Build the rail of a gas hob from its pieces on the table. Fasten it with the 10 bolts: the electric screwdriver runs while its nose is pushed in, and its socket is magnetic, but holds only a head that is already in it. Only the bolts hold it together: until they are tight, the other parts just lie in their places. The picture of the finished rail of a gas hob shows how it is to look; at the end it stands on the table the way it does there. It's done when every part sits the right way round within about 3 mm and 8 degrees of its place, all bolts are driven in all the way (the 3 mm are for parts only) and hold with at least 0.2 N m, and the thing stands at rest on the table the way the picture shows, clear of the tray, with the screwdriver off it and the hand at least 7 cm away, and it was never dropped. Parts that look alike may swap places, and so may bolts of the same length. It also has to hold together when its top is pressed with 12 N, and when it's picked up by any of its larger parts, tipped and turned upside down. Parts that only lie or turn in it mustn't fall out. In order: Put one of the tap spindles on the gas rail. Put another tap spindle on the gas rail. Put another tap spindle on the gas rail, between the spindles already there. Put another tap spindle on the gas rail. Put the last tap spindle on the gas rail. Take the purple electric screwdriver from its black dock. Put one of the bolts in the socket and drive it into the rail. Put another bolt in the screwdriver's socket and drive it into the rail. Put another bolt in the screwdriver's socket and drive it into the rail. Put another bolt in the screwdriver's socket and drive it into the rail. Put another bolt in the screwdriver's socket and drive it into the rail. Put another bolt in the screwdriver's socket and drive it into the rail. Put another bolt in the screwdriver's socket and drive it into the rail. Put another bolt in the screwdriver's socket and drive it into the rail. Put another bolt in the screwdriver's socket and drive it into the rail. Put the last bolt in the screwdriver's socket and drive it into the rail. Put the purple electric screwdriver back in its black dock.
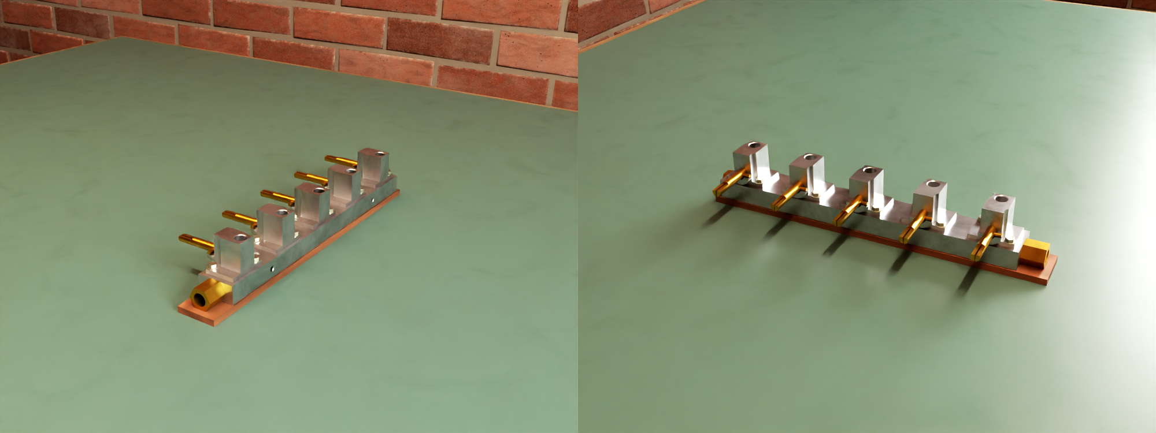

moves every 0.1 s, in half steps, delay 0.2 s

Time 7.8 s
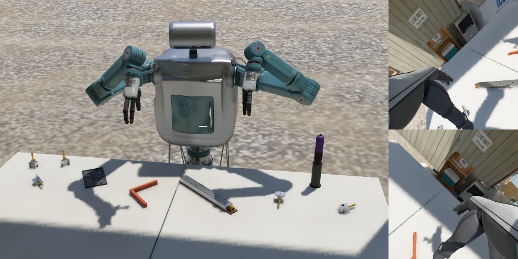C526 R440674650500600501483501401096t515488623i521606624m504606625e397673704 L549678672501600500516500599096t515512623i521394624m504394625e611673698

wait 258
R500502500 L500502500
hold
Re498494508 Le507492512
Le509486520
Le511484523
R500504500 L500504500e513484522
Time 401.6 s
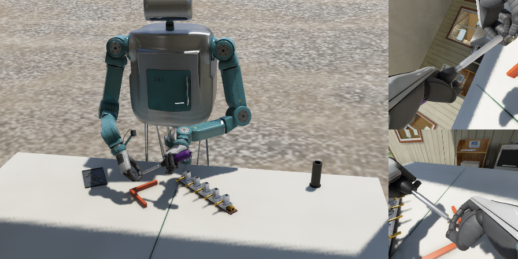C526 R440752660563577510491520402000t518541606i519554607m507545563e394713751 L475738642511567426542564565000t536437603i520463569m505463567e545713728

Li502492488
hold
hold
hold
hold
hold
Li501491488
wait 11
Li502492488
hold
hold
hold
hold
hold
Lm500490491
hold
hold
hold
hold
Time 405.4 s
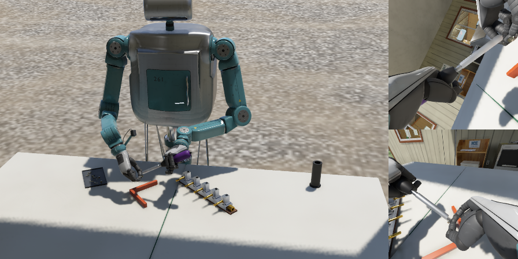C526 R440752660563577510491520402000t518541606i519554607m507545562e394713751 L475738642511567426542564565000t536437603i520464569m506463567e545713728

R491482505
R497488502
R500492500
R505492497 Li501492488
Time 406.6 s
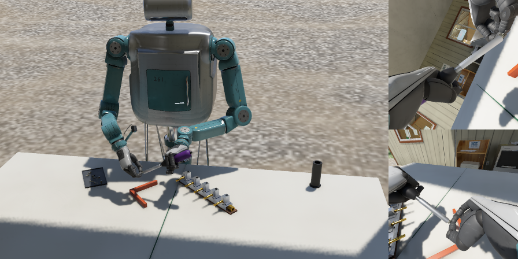C526 R441747660563577510491520402000t517541606i519554608m507545562e394713750 L476737642511567427541564565000t535437603i519464569m505463567e545712728

R512496500499500498500 Lm501490491
Re494498497
R505500501
R498504501
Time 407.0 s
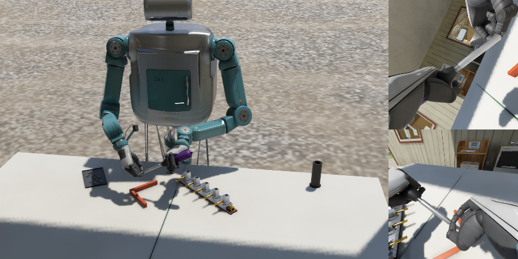C526 R443746660563577510491520402000t517541606i519554608m507545562e395713750 L476738642511567427541564565000t535437603i520463568m505463566e545712728

R498506501 Li502492490
R501502502
R503500501
Lm500490492
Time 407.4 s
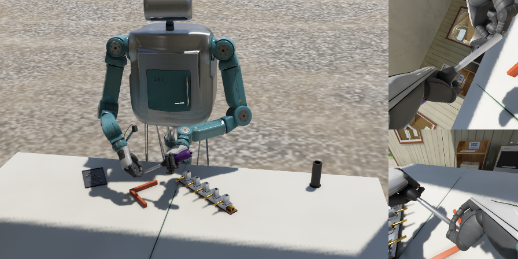C526 R442747660563577510491520402000t518541606i519554608m507545562e393713750 L476738642512567426542564565000t535437603i520463568m506463566e545712728

hold
hold
hold
Ri503485489
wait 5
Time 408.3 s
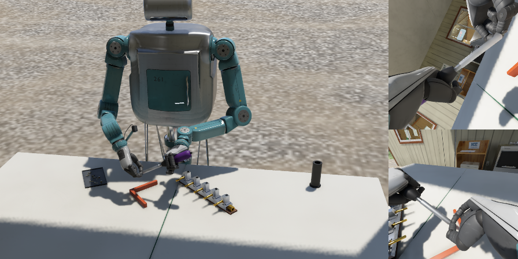C526 R442747660563577510491520402000t518541606i519554608m507545562e393713750 L476738642512567426542564565000t535437603i520463568m505463567e545712728

hold
hold
hold
hold
hold
hold
hold
hold
hold
hold
hold
Lm500490492
hold
hold
hold
hold
hold
hold
hold
hold
hold
hold
hold
hold
Lm501490491
hold
hold
hold
hold
Rt503514492
hold
Li501492489
hold
Lm500490491
hold
hold
hold
hold
hold
hold
hold
hold
hold
hold
hold
hold
hold
hold
Li502492489
hold
hold
hold
hold
hold
Rt504514492
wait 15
R504502500t503509495i502490493
Rt500501499i500498499
Rt500499500i500501500
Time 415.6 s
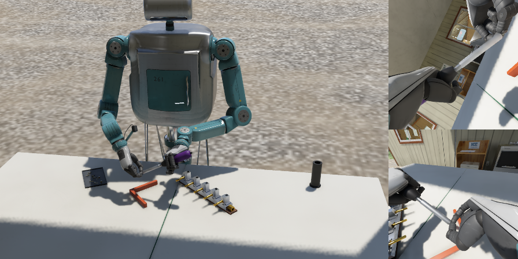C526 R442747660563577510491520402000t518541606i519554608m507545562e393713750 L476738642512567426542564565000t535436603i520463568m505463567e545712728

Rt500498500i500502500
Rt500498500i500503500
Rt500497500i500503500
Rt501495501i500505500
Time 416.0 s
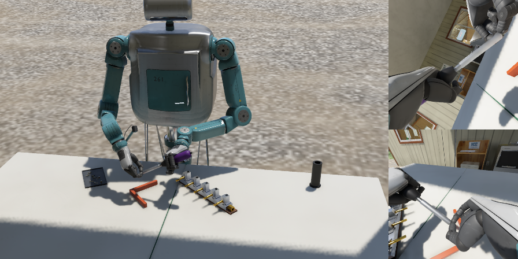C526 R442747660563577510491520402000t517539606i519555607m507545562e393713750 L476738642512567426542564564000t535436603i520463568m505463567e545712728

Ri500503500
R503500501t502496501
Rt501498500
R497502502
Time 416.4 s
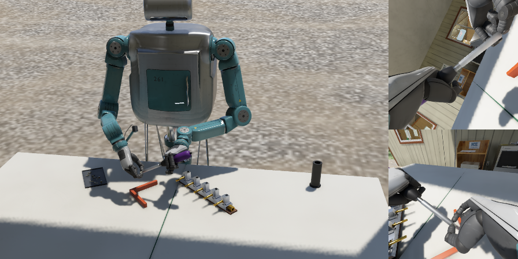C526 R442747660563577510491520402003t518534606i519559607m507545562e393713750 L475738642511567426542564564000t535436603i520463568m506463567e545712728

R486506504500496500500t500500499
R478510506500490500500m499499512 L503496501
R477516504502480499500t500503499i500498499m499498511 L508492502501500497500
R478516502503474501500t500506499i500495498m500499505 L515486505497502490500m500490492
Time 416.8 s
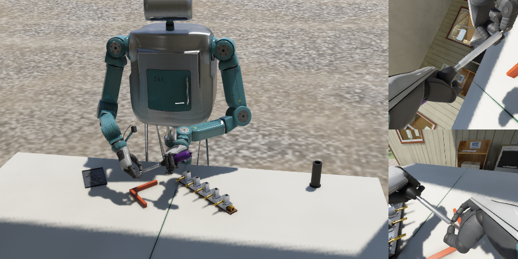C526 R440748661563577511493520402004t518533606i519559607m507545563e392713750 L475738642511567426542564565000t535436603i520463568m506463567e545713728

R481512499500476500500t500507498i500494497m500500497 L523476512492508479500
R487508501500484500500t499499501i499502501m500500502 L528468520491514468500
R494502501500492500500m500500502 L528464528487518459500
R498500501m500501504 L524464530482518450500
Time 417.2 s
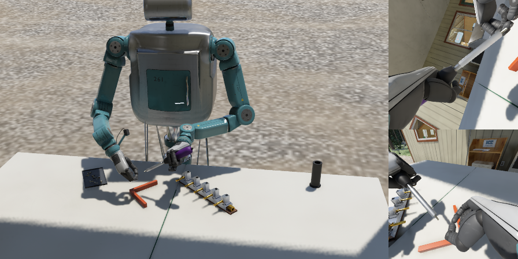C526 R436751662560577522510520403000t518538604i519555605m506543569e387710746 L479734644516562423551561560000t535436603i520463568m506463567e549712729

L524464532479518448500m500490491e552476493
L525462534479518448500
Rm500500501 L528464532477518449500
L527468530475518450500
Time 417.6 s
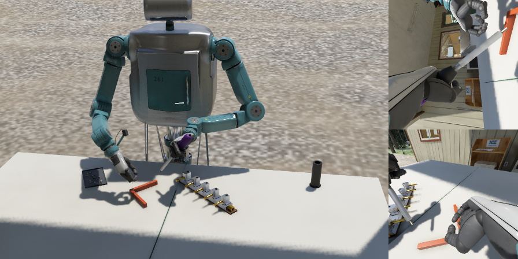C526 R436751662560577523512520403002t517535606i518559608m506544574e386709745 L485725650524543413578545543000t535436603i520463568m505463567e560707728

L526470529474516452500
L520478523479512461500
L511496515489506477500
L502510508496502489500
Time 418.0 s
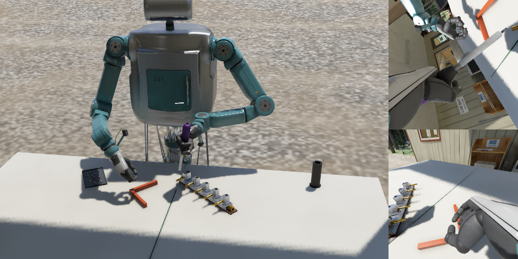C526 R436751662560577523512520403002t517534606i518559608m506544574e386709745 L491717656523517404595519526000t535436603i520463568m505463567e571701728

L500514504497502495500
L502514503498502497500
L504514502500500496500i501492490
L504512502500500496500e501498495
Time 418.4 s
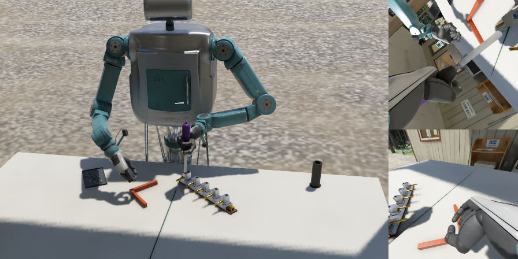C526 R436751662560577523512520403002t517534606i518559608m506544574e386709745 L491718658522510403597512523000t535436603i520463568m505463567e573700728

L503510501
hold
hold
hold
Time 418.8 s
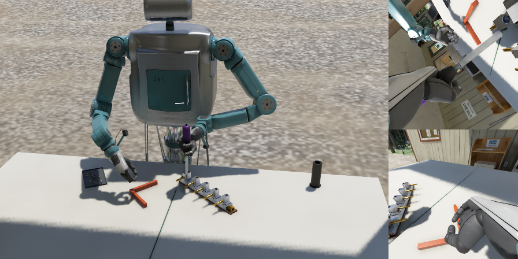C526 R436751662560577523512520403002t517534606i518559608m506544574e386710745 L492720658522509403597510522000t535436603i520463568m505463567e573699728

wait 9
Li501492489
hold
hold
hold
hold
hold
hold
hold
hold
Li502492489
hold
hold
hold
hold
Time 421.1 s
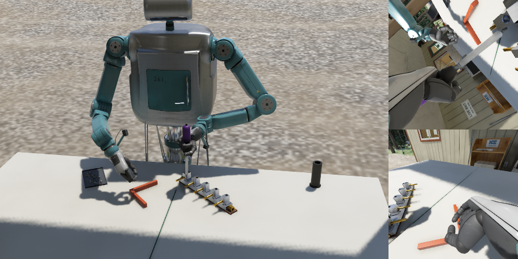C526 R436751662560577523512520403002t517534606i518559608m506544574e386710745 L492720658522508403597510522000t535436603i520463568m505463567e573699728

hold
hold
hold
hold
hold
hold
hold
hold
Lm500490491
hold
hold
hold
hold
hold
hold
Li501492489
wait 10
Lm501490490
hold
hold
Lm500490491
hold
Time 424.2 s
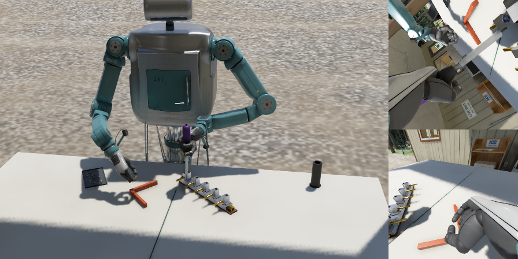C526 R436751662560577523512520403002t517534606i518559608m506544574e386710745 L492720658522508403597510522000t535436603i520463568m506463566e573699728

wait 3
L500502500
L501504495
L502506492
L501508495
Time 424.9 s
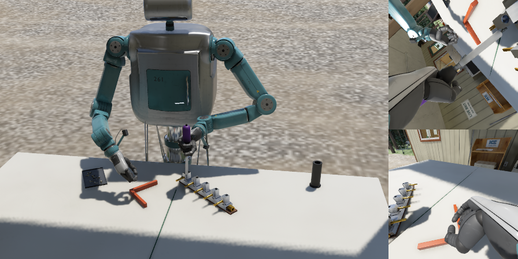C526 R436751662560577523512520403002t517534606i518559608m506544574e386710745 L492721658522508403597510522000t535436603i520463568m506463566e573699728

L500508500
L498508504
L498508504
L499508503
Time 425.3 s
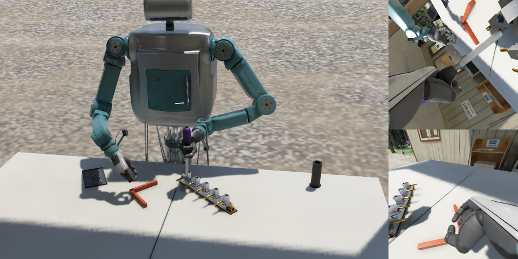C526 R436751662560577523512520403002t517534606i518559608m506544574e386710745 L492723657522508403597510522000t535436603i520463568m506463566e573700728

L499506503
L501504502
L500504500i502492490
hold
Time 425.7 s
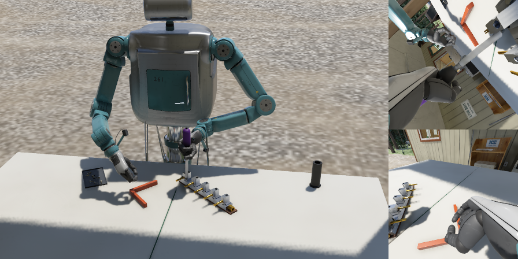C526 R436751662560577523512520403002t517534606i518559608m506544574e386710745 L492724658522508403597510522000t535436603i520463568m506463566e572700728

L499502503m500490492
L501502502
L500504500
L500498500
